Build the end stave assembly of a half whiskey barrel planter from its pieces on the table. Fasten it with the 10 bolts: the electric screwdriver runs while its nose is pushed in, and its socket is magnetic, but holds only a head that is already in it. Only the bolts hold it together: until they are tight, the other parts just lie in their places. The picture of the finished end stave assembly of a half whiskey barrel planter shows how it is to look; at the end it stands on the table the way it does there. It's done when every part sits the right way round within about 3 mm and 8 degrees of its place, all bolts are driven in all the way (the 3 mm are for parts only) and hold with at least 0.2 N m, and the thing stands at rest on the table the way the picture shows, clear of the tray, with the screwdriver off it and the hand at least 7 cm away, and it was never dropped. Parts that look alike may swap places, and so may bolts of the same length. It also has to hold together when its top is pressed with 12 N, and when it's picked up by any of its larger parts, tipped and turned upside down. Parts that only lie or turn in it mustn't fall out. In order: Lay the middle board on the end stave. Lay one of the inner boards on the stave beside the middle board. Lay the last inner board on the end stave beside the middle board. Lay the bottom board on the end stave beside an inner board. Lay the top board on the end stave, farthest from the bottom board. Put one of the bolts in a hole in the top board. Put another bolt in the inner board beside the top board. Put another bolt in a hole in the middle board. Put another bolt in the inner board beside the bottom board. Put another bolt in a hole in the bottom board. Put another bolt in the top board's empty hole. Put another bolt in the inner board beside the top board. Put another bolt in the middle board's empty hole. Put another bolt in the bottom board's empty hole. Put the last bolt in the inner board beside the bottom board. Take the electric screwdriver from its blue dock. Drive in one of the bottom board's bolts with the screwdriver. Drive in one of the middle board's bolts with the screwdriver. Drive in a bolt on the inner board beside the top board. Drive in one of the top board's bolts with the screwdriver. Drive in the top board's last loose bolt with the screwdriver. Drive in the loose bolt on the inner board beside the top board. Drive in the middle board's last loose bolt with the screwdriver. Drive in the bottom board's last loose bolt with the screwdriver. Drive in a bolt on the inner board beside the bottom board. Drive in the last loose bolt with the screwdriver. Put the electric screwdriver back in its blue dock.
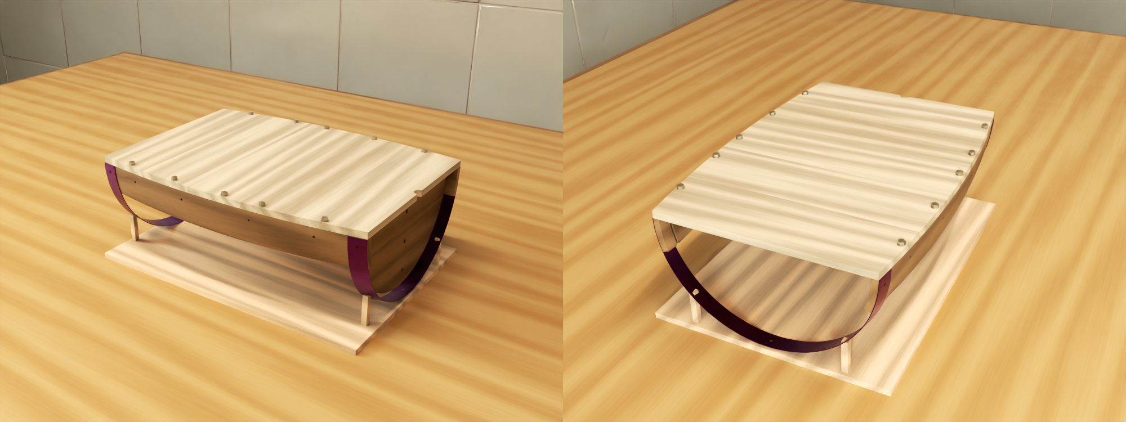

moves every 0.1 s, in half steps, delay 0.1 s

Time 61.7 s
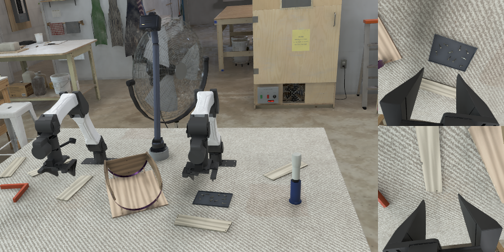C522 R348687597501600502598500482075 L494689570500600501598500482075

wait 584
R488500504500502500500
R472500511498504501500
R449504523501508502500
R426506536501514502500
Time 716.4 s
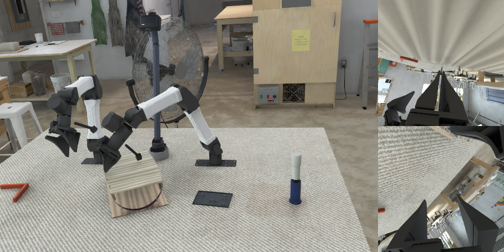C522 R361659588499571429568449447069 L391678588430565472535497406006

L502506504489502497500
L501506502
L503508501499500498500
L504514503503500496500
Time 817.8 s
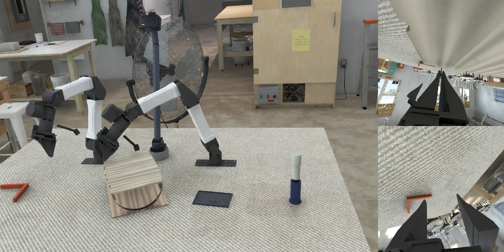C522 R330670609477585453541465416069 L384679618427565477530499405006

L505512504500502496500
L505516504502500495500
L503518501502500495500
hold
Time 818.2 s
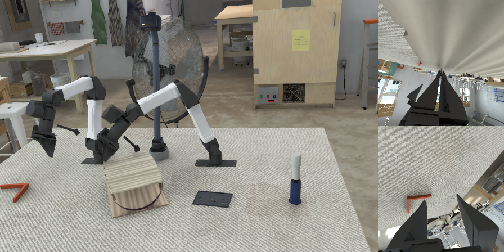C522 R330670609477585453541465416069 L384680618427565477530499404006

L502518504
L501518502501500493500
L502522504502500492500
L514528504503500489500
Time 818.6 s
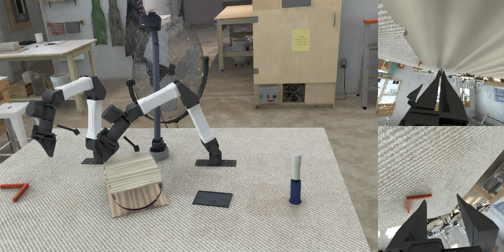C522 R330670609477585453541465416069 L383680618428565477530499404006

L524532510502500487500
L524530507502500487500
hold
hold
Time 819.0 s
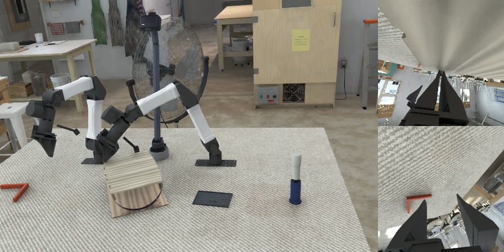C522 R330670609477585453541465416069 L383681618428565477529499404006

L524528507
hold
hold
hold
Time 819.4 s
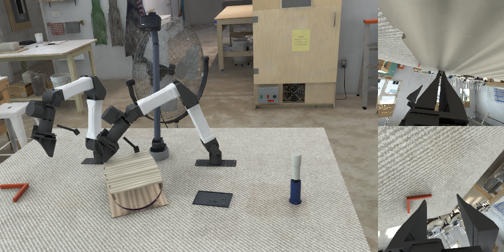C522 R330670609477585453541465416069 L383681618427565477529499404006

hold
hold
hold
hold
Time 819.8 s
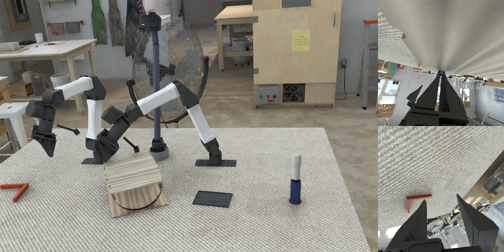C522 R330670609477585453541465416069 L383681618428565477529499404006

hold
hold
hold
hold
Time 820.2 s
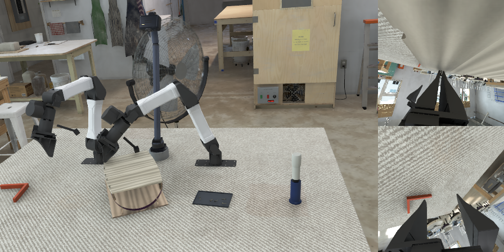C522 R330670609477585453541465416069 L383681618428565477529499404006

hold
hold
hold
hold
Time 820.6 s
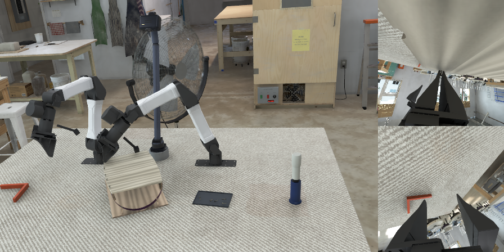C522 R330670609477585453541465416069 L383681618428565477529499404006

hold
hold
hold
hold
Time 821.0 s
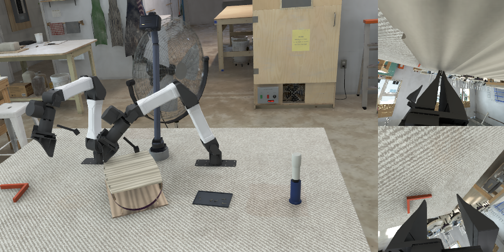C522 R330670609477585453541465416069 L383681618428565477529499404006

hold
hold
hold
hold
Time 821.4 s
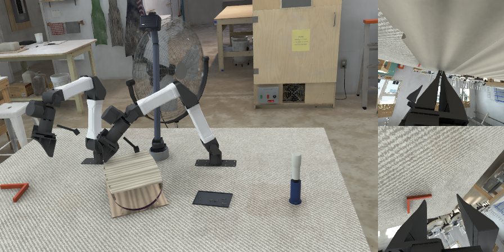C522 R330670609477585453541465416069 L383681618428565477529499404006

hold
hold
hold
hold
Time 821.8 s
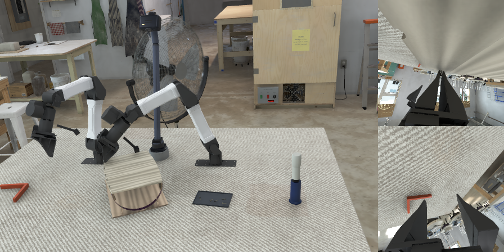C522 R330670609477585453541465416069 L383681618428565477529499404006

hold
hold
hold
hold
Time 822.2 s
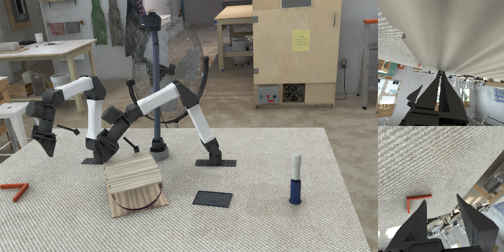C522 R330670609477585453541465416069 L383681618428565477529499404006

L522522506503500489515
L511510503502500495508
L503500501499500498500
L503498501499500498497
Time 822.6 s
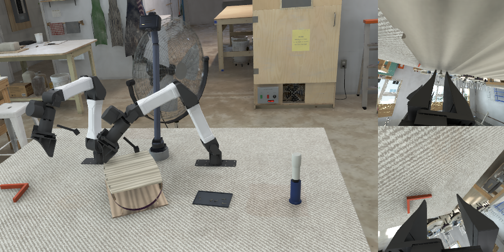C522 R330670609477585453541465416069 L383681618427565477530499405014

hold
L503500501502502499496
hold
hold
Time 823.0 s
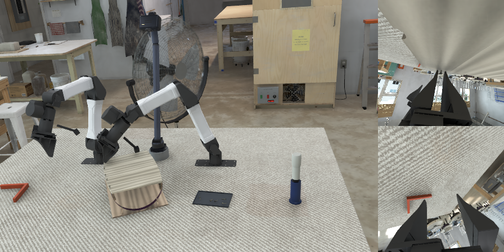C522 R330670609477585453541465416069 L383681618427565477529499404014

L501498502
hold
hold
hold
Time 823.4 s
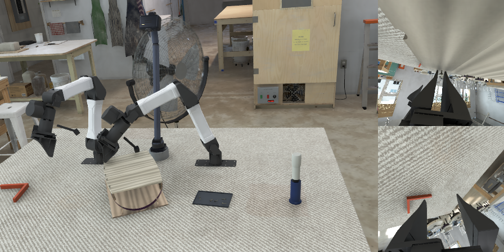C522 R330670609477585453541465416069 L383681618427565477529499404014

hold
hold
hold
hold
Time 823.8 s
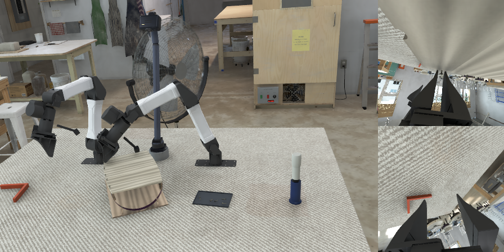C522 R330670609477585453541465416069 L383681618427565477529499404014

hold
hold
hold
hold
hold
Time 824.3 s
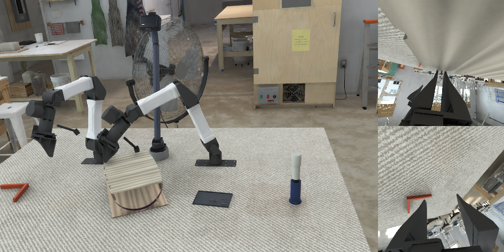C522 R330670609477585453541465416069 L383681618427565477529499404014

hold
hold
hold
hold
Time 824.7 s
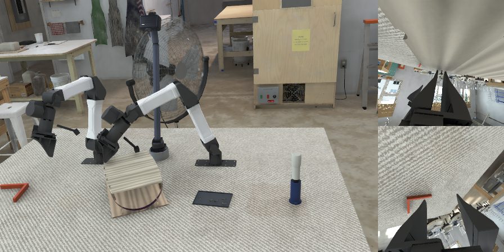C522 R330670609477585453541465416069 L383681618427565477529499404014

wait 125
L503498501
L509496504499500498500
L515490503
L516474500500498500500
L519462497501496502500
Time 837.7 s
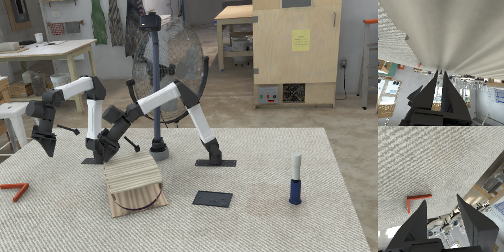C522 R330670609477585453541465416069 L385679618428565477530499404014

L531464477506488499500
L549474448512478496500
L569486417517468493500
L585496401520460491500
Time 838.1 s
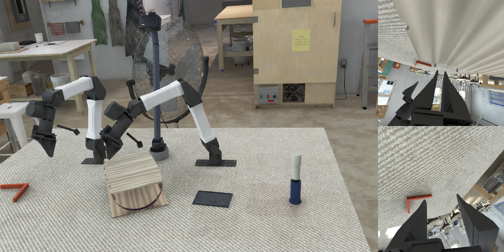C522 R330670609477585453541465416069 L392676611432569474540504408014

L593498399522454490500
L601498405525452491500
L607494412525452491500
L614494420526450493500
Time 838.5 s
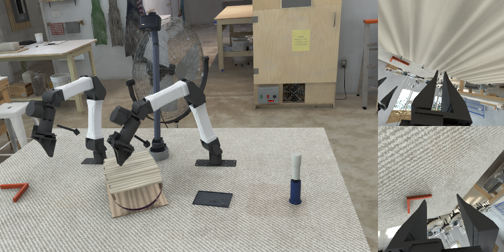C522 R330670609477585453541465416069 L409677594446577467563512424014

L620492428526448493500
L625490437527446495500
L630488446527444495500
L635488454527442495500
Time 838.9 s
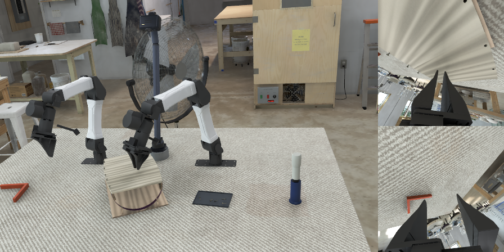C522 R330670609477585453541465416069 L430677582461585465585518450014

L638484464528440496500
L636488470529438498500
L631510472532436496500
L625534471535434497500
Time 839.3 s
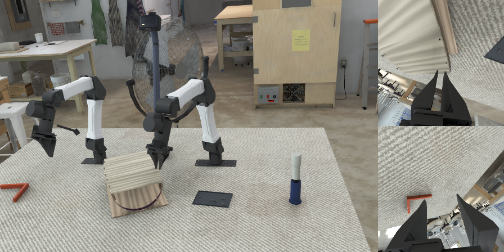C522 R330670609477585453541465416069 L454677576476592469597521487014

L622550468536432499500
L620560469534430500500
L622566473534430500500
L624566481535428502500
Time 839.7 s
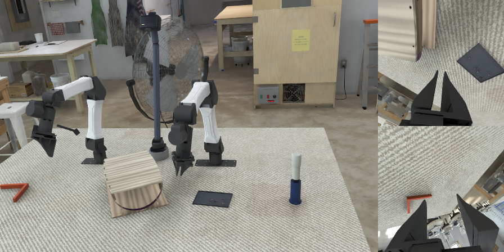C522 R330670609477585453541465416069 L475686570487597480594519530014

L623564488534426504500
L623562497534424504500
L621560505535426506500
L614556513533428507500
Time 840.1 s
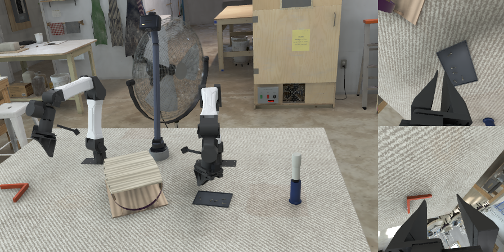C522 R330670609477585453541465416069 L496696568491599494571510570014

L602552520529434507500
L585544522523444506500
L561538517516458505500
L541534509511472503500
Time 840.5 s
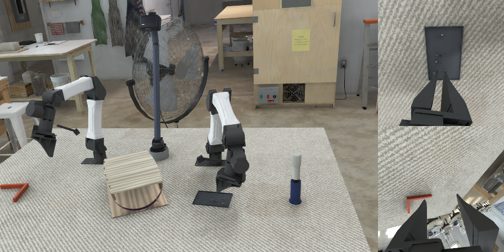C522 R330670609477585453541465416069 L511704570489599504543501590014

L522534504506484503500
L508532502504492503500
L502530504
L502526504
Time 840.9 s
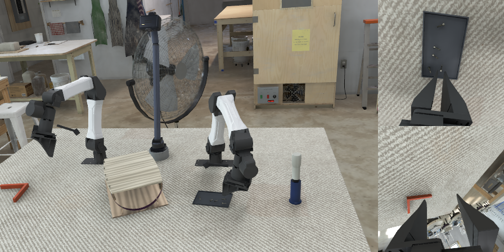C522 R330670609477585453541465416069 L514709571488599506537499593014

L499518503
hold
hold
hold
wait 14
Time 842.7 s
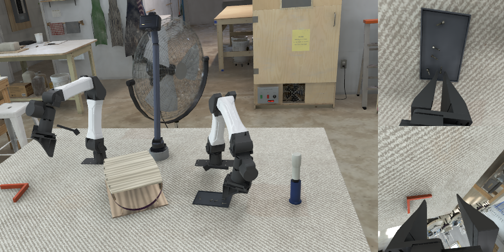C522 R330670609477585453541465416069 L514710571488599506537499593014

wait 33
L500508500
L503512501502498499500
L503516501
L503516501
L501516502
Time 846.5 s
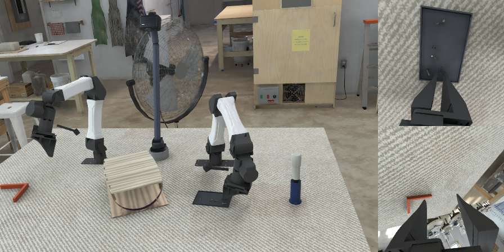C522 R330670609477585453541465416069 L515712571488599506536499593014

L503514501
L503512501502500499500
L500506500
L498500501500500500500
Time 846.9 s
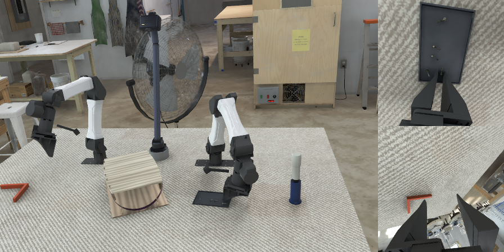C522 R330670609477585453541465416069 L515713571488599506537499593014

L500500500500500500497
L501500502500500500497
L501500502500500500497
L498502501500502500497
